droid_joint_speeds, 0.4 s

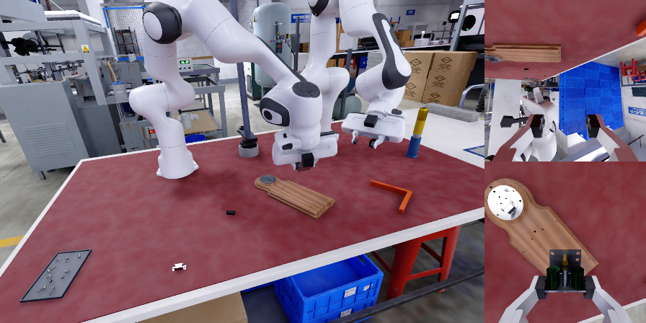R joints 15 25 28 119 11 44 47, 450 58 137, -28 19 -94, 25 96 12, 40. L joints -3 -9 0 161 95 47 -146, 450 289 179, 41 -71 -57, 87 49 0, 49. Camera 1099 -320 519, -87 22 -44, 28 96 -6

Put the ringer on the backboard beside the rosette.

[0.16, 0.13, -0.06, 0.01, -0.66, 0.14, -0.63, 0.62, 0.00, -0.01, 0.00, 0.00, -0.01, 0.00, 0.00, 0.38]
